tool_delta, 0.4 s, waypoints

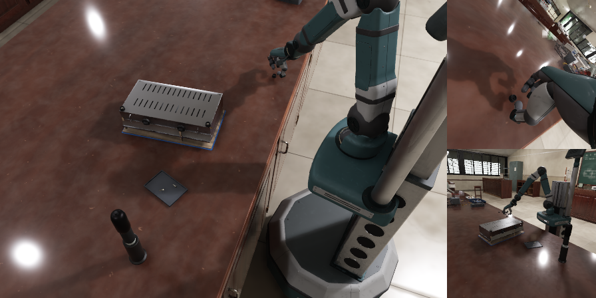R 199 928 1141, 0 100 0, -44 -1 90, 14, tips 17 27 106, 17 67 108, 6 43 74. Base. Camera 944, -1 78 63, 100 1 0

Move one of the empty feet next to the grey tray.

R506501520500500499501t501500500i500500500m500500500 B500500500
